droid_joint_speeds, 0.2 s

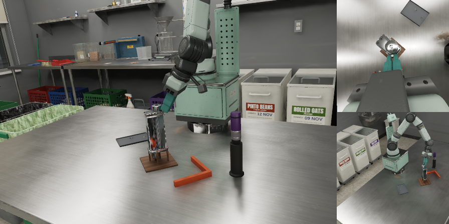R joints -36 32 -16 121 -32 41 130, 388 16 214, 6 -50 -87, -99 -13 1, 6. Camera 1164 505 480, -81 -50 -29, -50 86 -9

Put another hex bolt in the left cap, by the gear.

[-0.01, 0.01, 0.00, 0.01, 0.00, -0.01, 0.01, 1.00]
